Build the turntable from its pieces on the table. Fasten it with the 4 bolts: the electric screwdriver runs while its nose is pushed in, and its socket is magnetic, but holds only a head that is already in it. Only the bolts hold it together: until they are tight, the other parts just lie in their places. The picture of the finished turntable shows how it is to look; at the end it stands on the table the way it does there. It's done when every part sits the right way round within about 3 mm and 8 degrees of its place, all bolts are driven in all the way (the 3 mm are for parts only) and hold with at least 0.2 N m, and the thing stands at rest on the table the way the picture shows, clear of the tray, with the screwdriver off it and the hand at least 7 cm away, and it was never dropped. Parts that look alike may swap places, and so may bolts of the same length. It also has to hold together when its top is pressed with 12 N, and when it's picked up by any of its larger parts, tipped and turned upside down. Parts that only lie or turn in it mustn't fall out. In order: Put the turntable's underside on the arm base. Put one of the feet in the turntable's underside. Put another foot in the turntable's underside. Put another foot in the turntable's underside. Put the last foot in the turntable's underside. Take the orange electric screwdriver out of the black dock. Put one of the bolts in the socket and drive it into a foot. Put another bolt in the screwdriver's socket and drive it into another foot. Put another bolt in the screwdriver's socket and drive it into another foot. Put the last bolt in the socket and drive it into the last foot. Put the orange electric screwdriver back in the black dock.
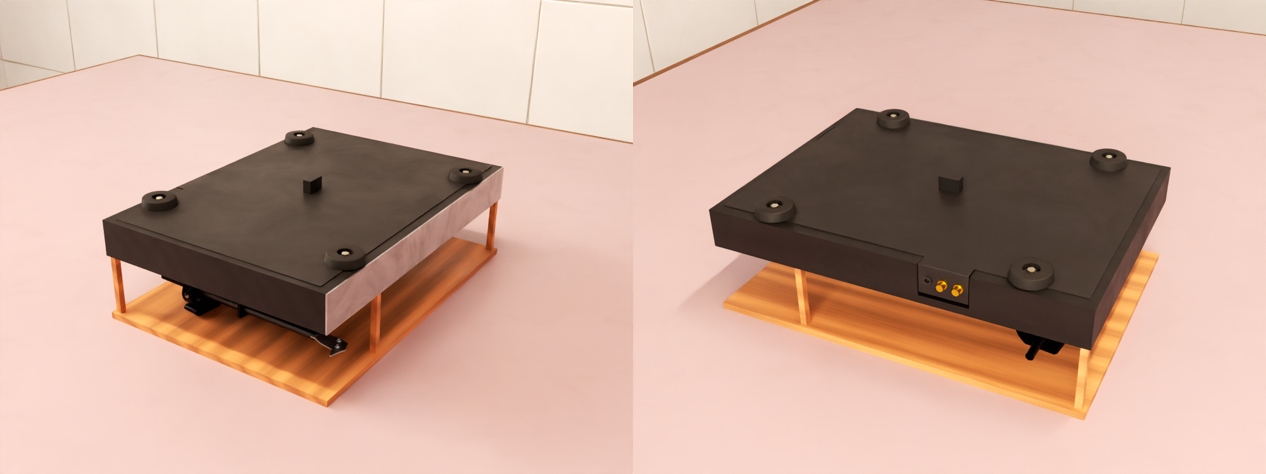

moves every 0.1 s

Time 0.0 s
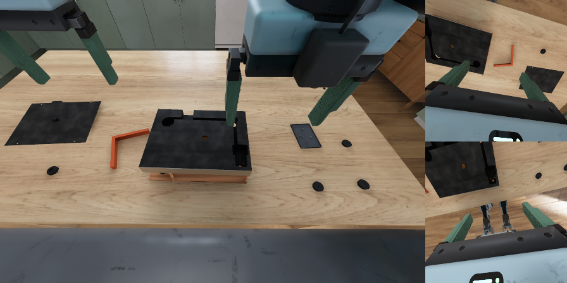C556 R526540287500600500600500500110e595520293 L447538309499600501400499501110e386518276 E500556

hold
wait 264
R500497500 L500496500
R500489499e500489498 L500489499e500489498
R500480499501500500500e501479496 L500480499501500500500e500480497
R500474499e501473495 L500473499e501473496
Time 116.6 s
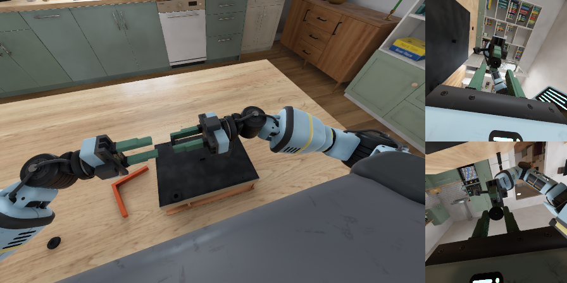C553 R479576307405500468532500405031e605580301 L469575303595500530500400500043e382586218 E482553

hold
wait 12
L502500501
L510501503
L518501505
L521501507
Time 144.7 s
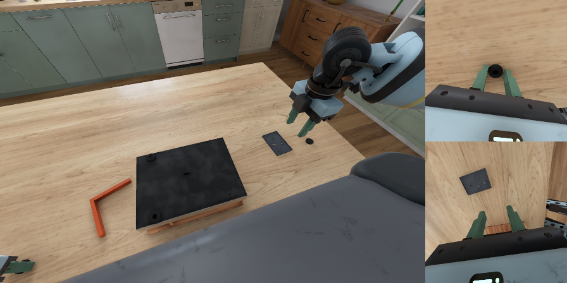C553 R568586327501600500531500405046e634541289 L375634244500600500600500497034e368542177 E482553

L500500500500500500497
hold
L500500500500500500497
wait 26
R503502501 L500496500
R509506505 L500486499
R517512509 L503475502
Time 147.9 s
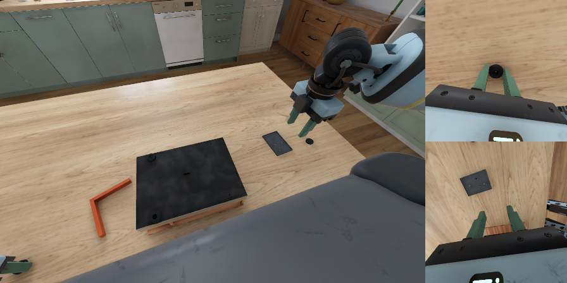C553 R569587328500600500531500405046e635541288 L375631244500600500600500497031e369541175 E482553

R526519513 L510465509
R532524517 L518462516
R534526518 L524464522
R534526519 L528468526
R535526520 L529469527
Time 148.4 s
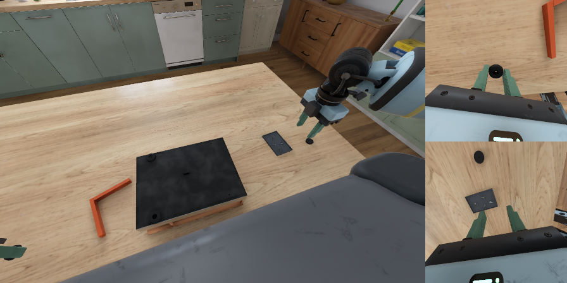C553 R586599337500600500531500405046e640543281 L385612253500600500600500497031e367541179 E482553

R535527520 L529469527
R535526518 L529468527
R535526518 L530468526
R534525518 L533470525e498497541
R530523517 L537475524
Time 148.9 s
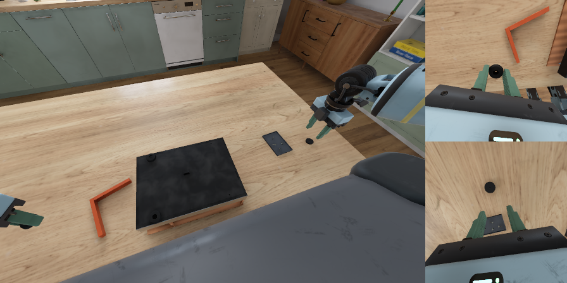C553 R605613347500600500531500405046e641544280 L401595267500600500600500497031e365542199 E482553

R524518514 L541482522
R516512509 L545490519
R507506504 L548496516
L549499515e513500549
L549501515
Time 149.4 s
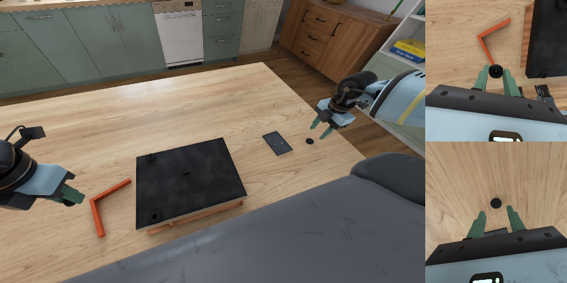C553 R612619351500600500531500405046e640546281 L426590277500600500600500497031e369541224 E482553

R500499500 L548500516
L548500515
L549499514e528498546
L549499514
L549499515
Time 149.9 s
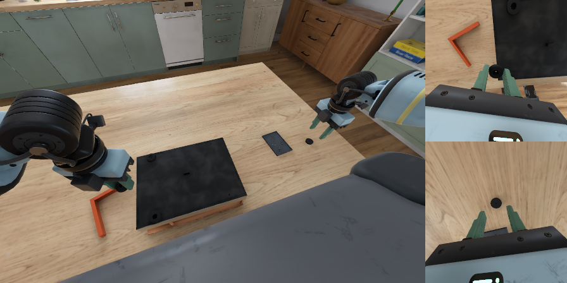C553 R612619351500600500531500405046e640546281 L452590285500600500600500497031e383542251 E482553

L549501515
L549501513
L549503509
L550504505e541499529
L550505501
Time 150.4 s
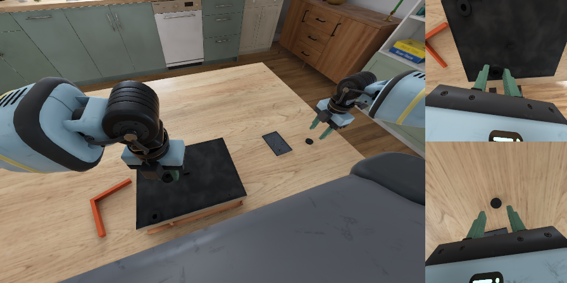C553 R612619351501600500531500405046e640546281 L479591291500600500600500497031e405542270 E482553

L550506496
L551506492
L551506491
L549506492
L544506494
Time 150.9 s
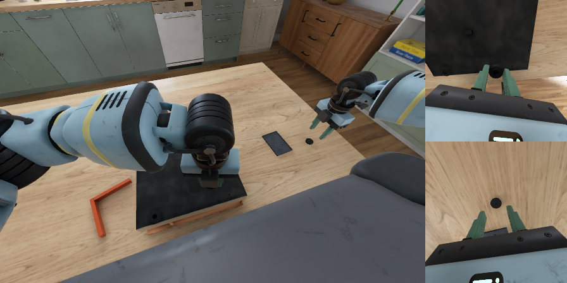C553 R612619351501600500531500405046e640546281 L506595287500600500600500497031e429544280 E482553

L535504496
L523503497
L511502498
hold
hold
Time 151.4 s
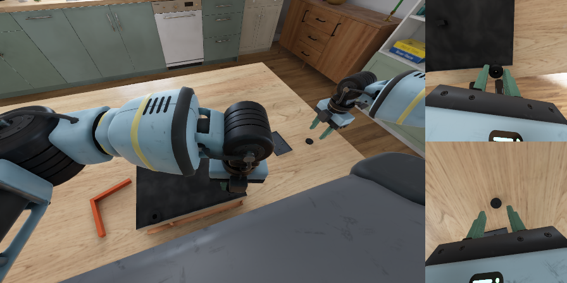C553 R612619351501600500531500405046e640546281 L517596285500600500600500497031e440545281 E482553

hold
hold
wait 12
L500505500
L500512500
L499520499
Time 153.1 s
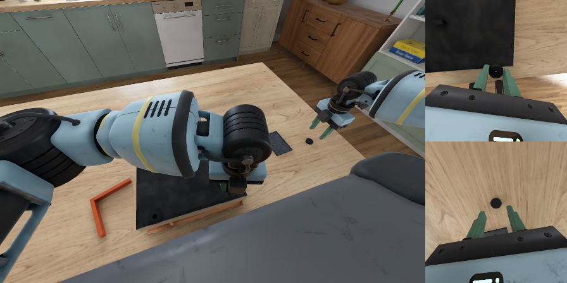C553 R612619351500600500531500405046e640546281 L517598285501600500600500497031e440546281 E482553

L499524499
L499523499
L500518500
L499512500
L500506501
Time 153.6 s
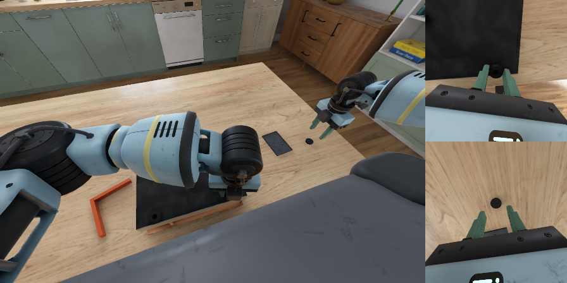C553 R612619351500600500531500405046e640546281 L517609285501600500600499497031e439552281 E482553

hold
L500500500
hold
hold
L500500500
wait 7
L500501500
L500502499
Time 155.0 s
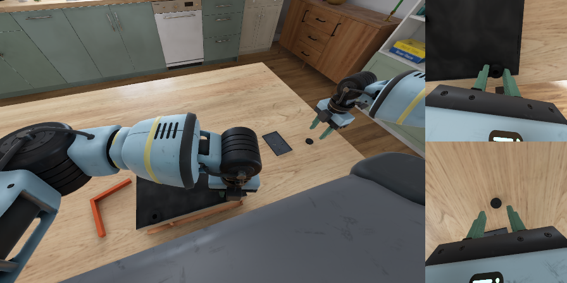C553 R612619351500600500531500405046e640546281 L517610285501600500600499497031e439552280 E482553

hold
L500501500
L500502501
L500503501
L501503500
L500500500
hold
